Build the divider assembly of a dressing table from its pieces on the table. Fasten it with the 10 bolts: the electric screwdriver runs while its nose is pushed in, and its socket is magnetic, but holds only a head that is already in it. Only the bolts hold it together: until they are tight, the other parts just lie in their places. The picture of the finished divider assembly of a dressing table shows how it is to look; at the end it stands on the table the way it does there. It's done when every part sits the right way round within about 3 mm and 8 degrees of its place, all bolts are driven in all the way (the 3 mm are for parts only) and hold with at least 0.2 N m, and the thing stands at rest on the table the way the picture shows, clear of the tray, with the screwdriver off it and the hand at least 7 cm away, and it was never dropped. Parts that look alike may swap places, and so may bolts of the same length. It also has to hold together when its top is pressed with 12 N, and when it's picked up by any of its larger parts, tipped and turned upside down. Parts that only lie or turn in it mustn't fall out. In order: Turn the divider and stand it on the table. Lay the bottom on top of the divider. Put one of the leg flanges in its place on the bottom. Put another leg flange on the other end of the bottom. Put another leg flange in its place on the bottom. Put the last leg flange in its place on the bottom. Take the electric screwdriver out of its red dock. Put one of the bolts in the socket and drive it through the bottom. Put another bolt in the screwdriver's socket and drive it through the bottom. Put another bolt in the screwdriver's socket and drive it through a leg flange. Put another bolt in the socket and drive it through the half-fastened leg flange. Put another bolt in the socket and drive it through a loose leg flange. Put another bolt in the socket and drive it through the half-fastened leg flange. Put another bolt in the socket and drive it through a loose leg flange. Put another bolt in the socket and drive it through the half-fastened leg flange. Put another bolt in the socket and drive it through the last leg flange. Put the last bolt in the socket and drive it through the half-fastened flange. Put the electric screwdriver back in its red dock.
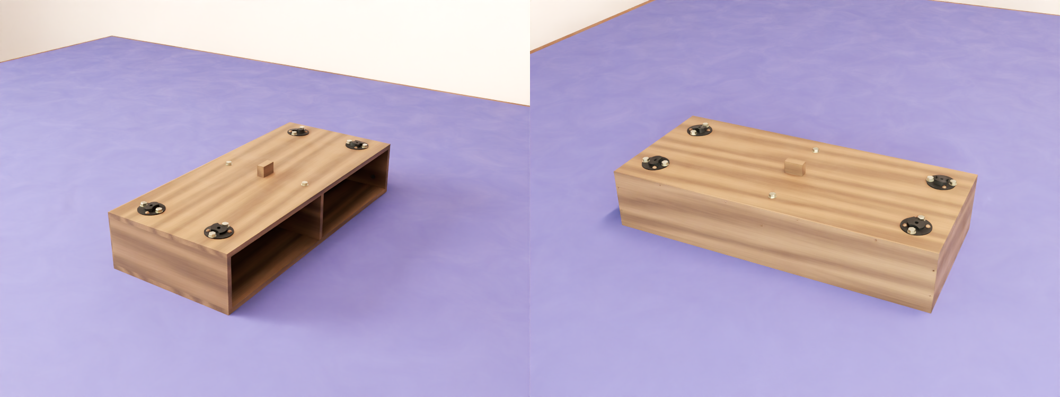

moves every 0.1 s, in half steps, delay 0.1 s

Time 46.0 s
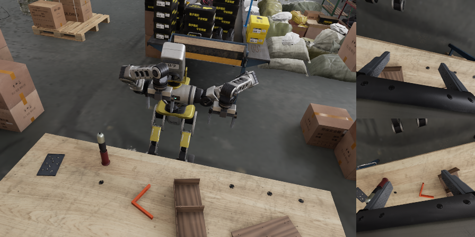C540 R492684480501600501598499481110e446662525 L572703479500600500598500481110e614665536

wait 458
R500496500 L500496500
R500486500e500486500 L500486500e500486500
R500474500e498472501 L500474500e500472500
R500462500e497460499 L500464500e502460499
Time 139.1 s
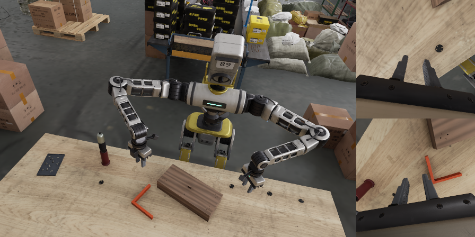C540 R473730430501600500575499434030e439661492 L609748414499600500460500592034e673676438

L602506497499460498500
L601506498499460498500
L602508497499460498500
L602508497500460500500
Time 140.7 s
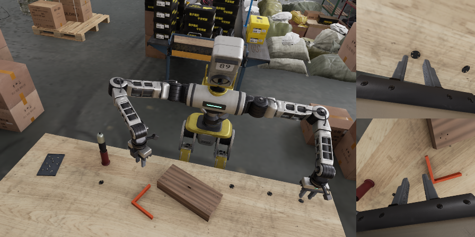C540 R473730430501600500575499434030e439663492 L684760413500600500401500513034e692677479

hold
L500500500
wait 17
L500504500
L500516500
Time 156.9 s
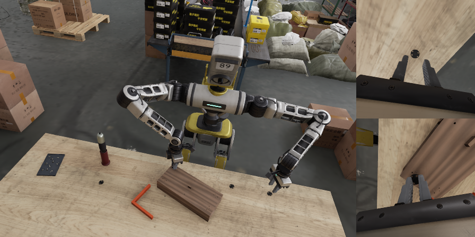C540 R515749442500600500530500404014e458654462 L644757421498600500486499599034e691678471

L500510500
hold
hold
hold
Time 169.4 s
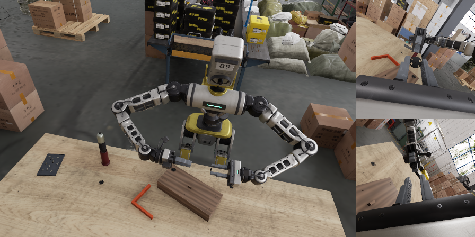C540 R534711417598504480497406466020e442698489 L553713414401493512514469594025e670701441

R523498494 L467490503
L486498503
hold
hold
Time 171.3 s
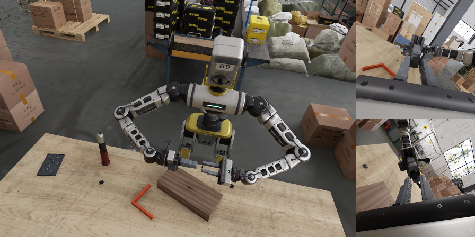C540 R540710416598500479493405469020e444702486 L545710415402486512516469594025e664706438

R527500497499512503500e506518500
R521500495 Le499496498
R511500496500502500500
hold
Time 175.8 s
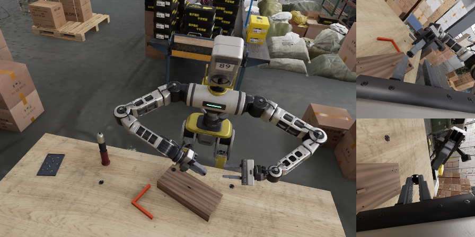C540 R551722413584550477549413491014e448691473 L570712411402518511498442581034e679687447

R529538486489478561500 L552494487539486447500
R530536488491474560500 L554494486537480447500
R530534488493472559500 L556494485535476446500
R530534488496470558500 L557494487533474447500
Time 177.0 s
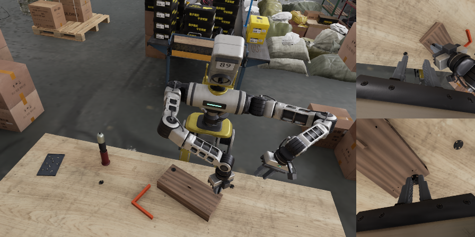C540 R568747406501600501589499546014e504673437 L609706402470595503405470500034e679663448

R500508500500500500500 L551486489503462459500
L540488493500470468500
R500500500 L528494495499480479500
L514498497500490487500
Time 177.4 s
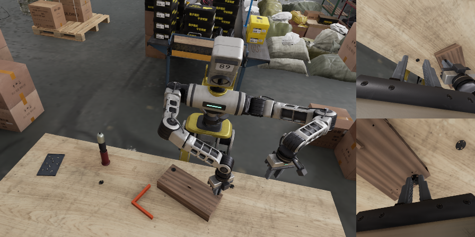C540 R568749406500600501589499546014e505675437 L619703400497600500403497474034e676657446

L504500499501496496500
hold
hold
hold
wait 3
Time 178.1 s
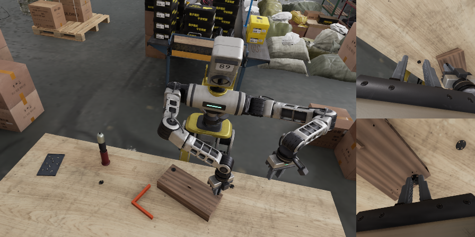C540 R568749406501600501589499546014e505675437 L620703400500600500404500471034e675656445

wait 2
R500502500
R500512500
R500524500503500501500
R500526500
R500522500
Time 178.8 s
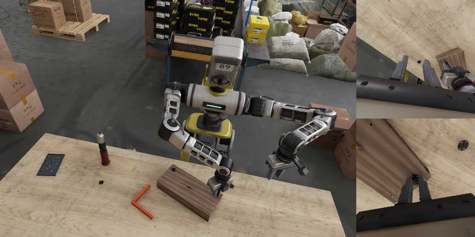C540 R568752406500600502589499546014e505677437 L620703400500600500404500471034e675656445

R500514500
R500510500
hold
hold
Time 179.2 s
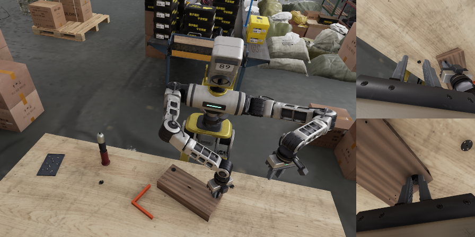C540 R568755406500600502589499546014e506679437 L620703400500600500404500471034e675656445

hold
hold
R500500500500500500508
hold
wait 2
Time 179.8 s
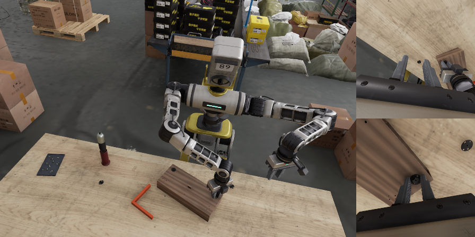C540 R568755406500600502589499546022e506679437 L620703400500600500404500471034e675656445

hold
R500492500
R498478501
R498468501
R500462500
R502464499
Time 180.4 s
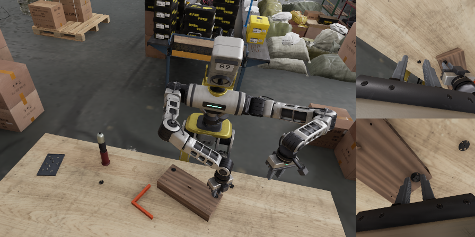C540 R568751406500600502589499546022e505677437 L620703400500600500404500471034e675656445

R502474499
R500484500
R500494500
hold
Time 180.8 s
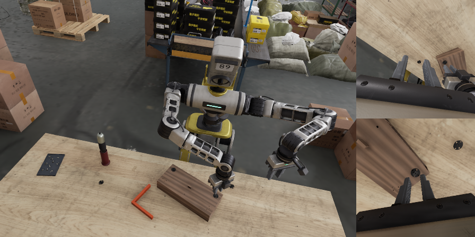C540 R568745406500600502589499546022e505673437 L620703400500600500404500471034e675656445

hold
hold
hold
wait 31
R494490502500502500500 L496510506500508500500
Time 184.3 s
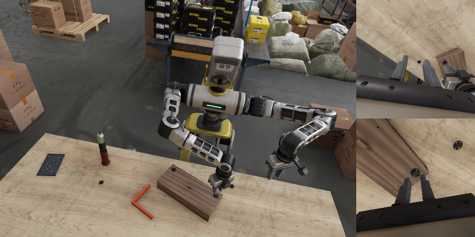C540 R568745406500600502589499546022e505674437 L620703400500600500404500471034e675656445

R484474503500506500500e486476503 L489524516500522500500
R461470509500514500500 L478544529500538500500e504508499
R434476518500524500500 L470558536500552500500
R415484524500532500500 L465568541500562500500
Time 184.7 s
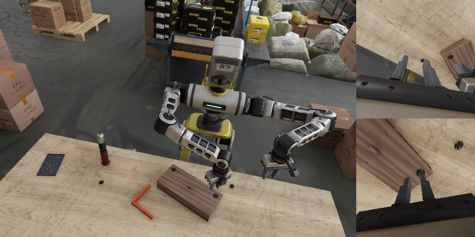C540 R562740408500600502592499539022e501669438 L616710404500600500400500492034e675657445

R408488527500534500500 L465576546500566500500
R408484527500536500500 L465576548500566500500
R406482528501536502500 L463576548500566500500
R403484526501536502500 L461576547500566500500e481514475
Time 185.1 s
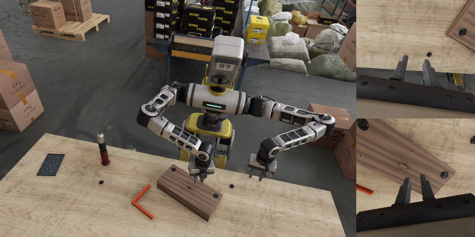C540 R542737413501600501599499514022e481664443 L609726414501600500408500540034e674661442

R405484526500536500500 L461578547501566502500
R405484526500534500500 L462576544501566502500
R405484526500534500500 L462576544501566502500
R410488526502534499500e436490562 L467576541500558500500e459522459
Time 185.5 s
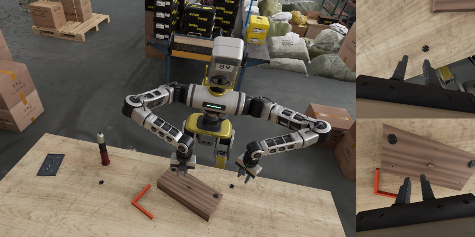C540 R521733419501600500599499488022e463662455 L600743424500600500439500580034e669665435

R417488524503530501500 L475574532498544501500
R434488518501524502500 L485564518499528503500
R454494513500518500500 L494550508501512502500
R473496507500510500500 L498528501500502500500
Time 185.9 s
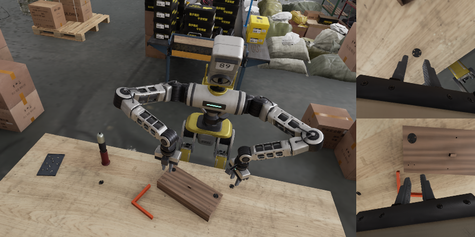C540 R505731423501600500594499467022e451661468 L596758429500600500465500594034e661672428

hold
hold
hold
hold
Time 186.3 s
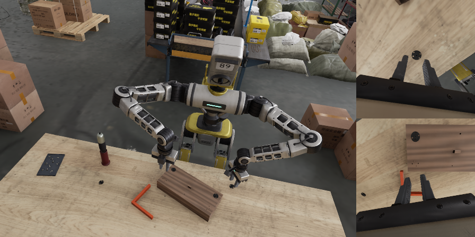C540 R503730424501600501593499464022e449661471 L595761429500600500465500594034e660674427

hold
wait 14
L501510502
L499526503
L499536503500502500500
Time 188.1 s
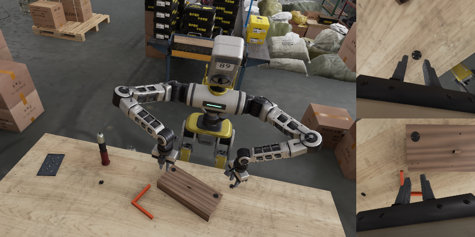C540 R503730424501600501593499464022e449661470 L595761429500600500465500594034e660674427

L499538503
L501532502
L501524502e503526501
Re501498502 L500514500
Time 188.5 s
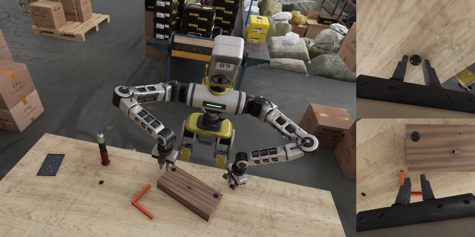C540 R503730424501600501593499464022e449661470 L595769430500600500466500594034e658679426

L500504500500500500497e503510503
hold
hold
L500504500500500500496
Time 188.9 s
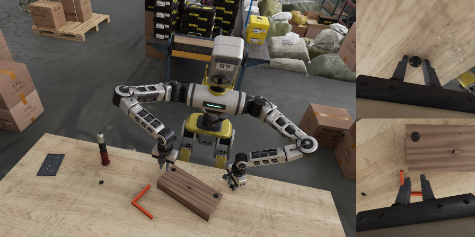C540 R503730424501600500593499464022e449661471 L595770430500600500466500594034e658681426

L500504500500500500508
L500504500500500500497
hold
L500504500500500500497
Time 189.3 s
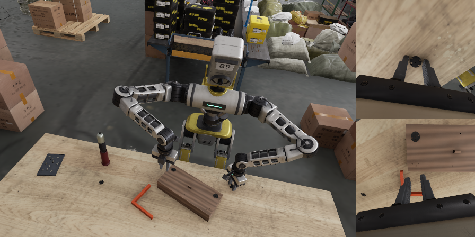C540 R503730424501600501593499464022e449661471 L595770430500600500466500594028e658681426

hold
L500504500500500500497
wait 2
R499500498500500500503
R504498499499506496500
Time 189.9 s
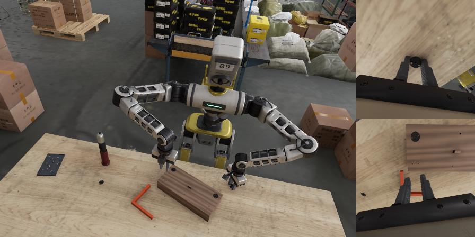C540 R503730424501600500593499464022e449661471 L595770430500600500466500594025e658681426

R511496502497518486497
R518494504498530475500 L500490500
R525490504497540467500 L498470501501498502500
R530488507500546462500 L489448498502488512500
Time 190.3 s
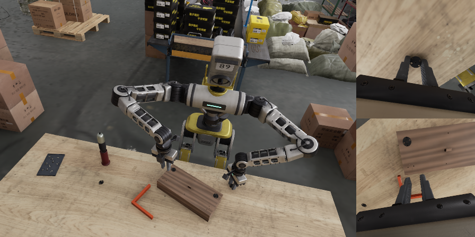C540 R506729424514599498585487450021e447662474 L595769430500600500466500594025e659681426

R532486508503548459500 L475434500504472524500
R534486507509548457500 L464436499509458533500
R534484507512548456503 L457444498513452540500
R534484506516546454500 L453448499517450543500e543496538
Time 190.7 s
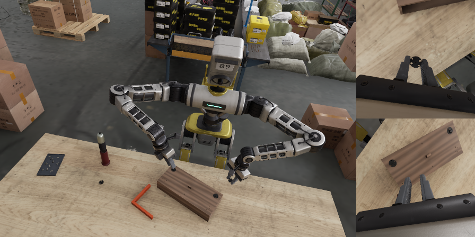C540 R513726426541591492555468422021e442667482 L589755430480598502446487583025e666677432

R532484506518544454497 L453448499521452544500
R532484506520542453500 L453448499525454542500
R530482509525538454500 L455448498529454543500
R530480507528536452500 L456444500533456542500
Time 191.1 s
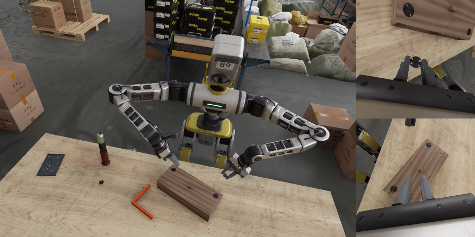C540 R520723427567573486514469406021e438671490 L579744430449586504429455555025e674677440

R530480507530534452500 L458444500537460540500
R528482507532530451500 L456444500539464542500
R528480507534526451503 L457444498543466540500
R528478507536522450500 L457444498546468542500
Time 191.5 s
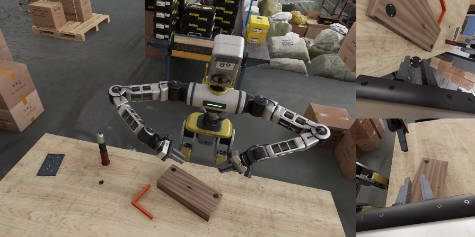C540 R526718429585549483483494402021e437676495 L569732430424564507437424517025e678679445

R528478507538520449497 L457442498548472541500
R526480508540516449500 L460442499549476540500
R527478510540512449500 L460440499551480540500
R532480506537508454500 L458446500551486538500
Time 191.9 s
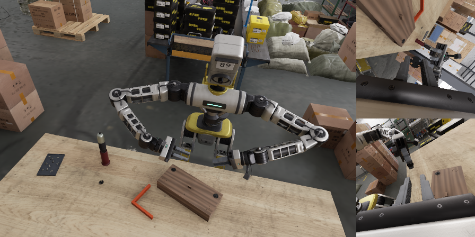C540 R532714431596520480475531408021e437683497 L560719429407536508464410475025e679684446

R541482503533504461500 L454452501545490533500
R544488498523502473500e509526470 L454468501531494523500
R540494495510500486503 L459486503515498512500
R526498495 L473498503
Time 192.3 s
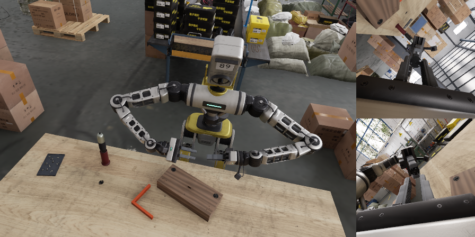C540 R540711431598500479483555418022e438689493 L551711429401513508485416448025e675694443

R510498499500500500497
L499500503500500500500
hold
hold
hold
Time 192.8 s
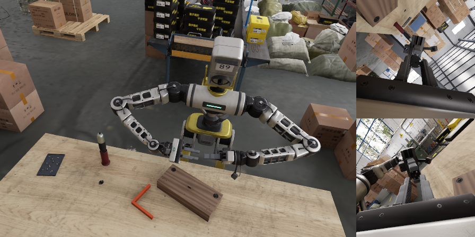C540 R542710430598500480483555418021e439691491 L548711430401512508485416448025e672695441

hold
R500500500498500501503
hold
R500500500500500500500
R500502500500500500497
hold
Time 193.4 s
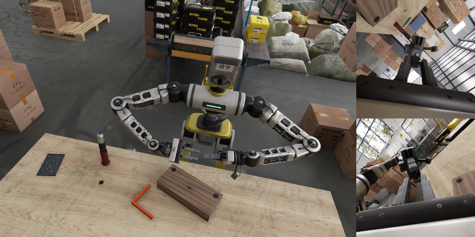C540 R542710430598500480483555418024e439691491 L548711430401512508485416448025e672695441

R500500500
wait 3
R500500500500500500503
hold
R500500500500500500497
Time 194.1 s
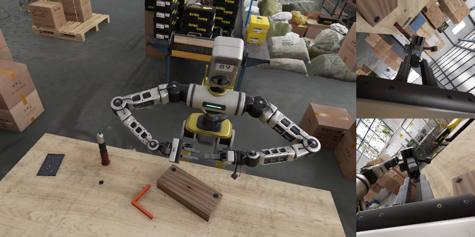C540 R542710430598500480483555418024e439691491 L548711430401512508485416448025e672695441

hold
hold
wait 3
R500500500500500500503
hold
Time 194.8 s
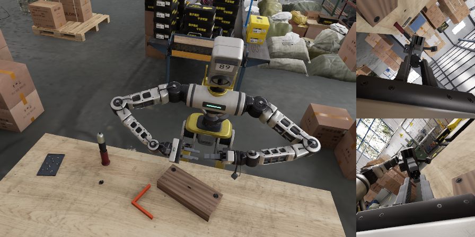C540 R542710430598500480483555418021e439691491 L548711430401512508485416448025e672695441

R500500500500500500497
hold
hold
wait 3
R500500500500500500503
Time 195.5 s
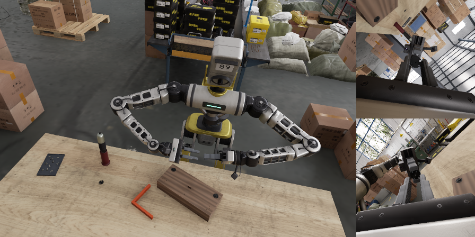C540 R542710430598500480483555418021e439691491 L548711430401512508485416448025e672695441

hold
R500500500500500500497
hold
hold
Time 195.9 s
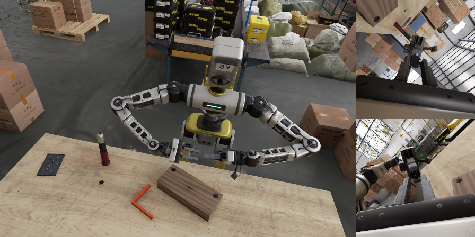C540 R542710430598500480483555418021e439691491 L548711430401512508485416448025e672695441

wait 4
R500500500500500500503
R506500498501500502500
R518500496500498506497
R526500495499496509500
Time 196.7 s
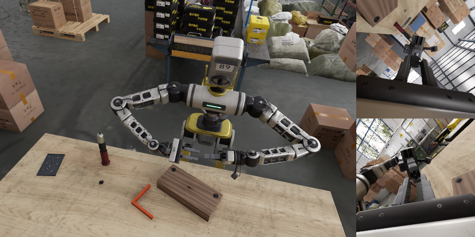C540 R543710430598500479483555418024e439691490 L548711430401512508485416448025e672695441

R526500495500496506500
R520500497
R510500499
hold
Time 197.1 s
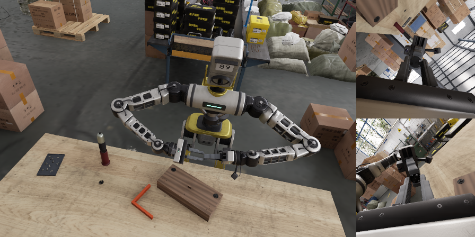C540 R548710429598505482482554418021e441690485 L548711430401512508485416448025e672695441

R500500500500500500503
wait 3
R500500500500500500503
R500500500500500500503
R500500500500500500497
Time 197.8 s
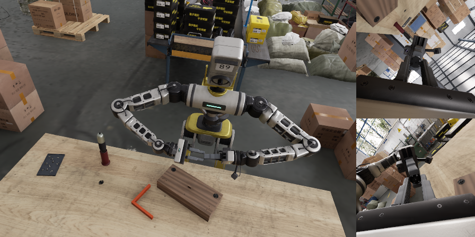C540 R548710429598505482482554418024e441690485 L548711430401512508485416448025e672695441

hold
hold
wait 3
R502500499
R506500500500500500503
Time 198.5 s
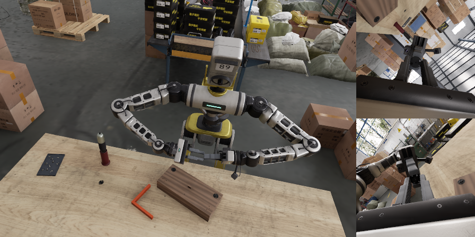C540 R548710429598505482482554418021e441690485 L548711430401512508485416448025e672695441

R506500500
R504500499500500500497
hold
R500500500500500500497
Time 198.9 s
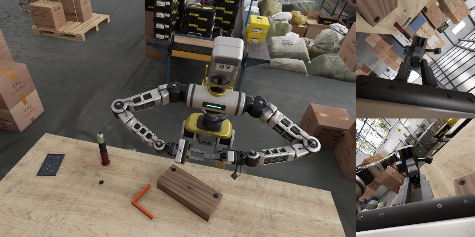C540 R549710429598505482482554418021e441690484 L548711430401512508485416448025e672695441

hold
R500498500500500500497
hold
R500500500500500500497
